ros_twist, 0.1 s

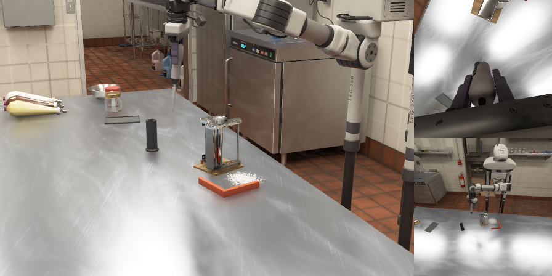R 730 -273 348, 0 -10 -99, 59 81 -9, 35. Base. Camera 1286 1444 648, -34 -89 -30, -93 36 -1

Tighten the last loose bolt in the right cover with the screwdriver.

twist: {linear: {x: -0.025, y: 0.068, z: 0.016}, angular: {x: -0.01, y: 0.13, z: 1.27}}
gripper: {position: 0.025}
cmd_vel: {linear: {x: 0.000, y: 0.000}, angular: {z: 0.00}}
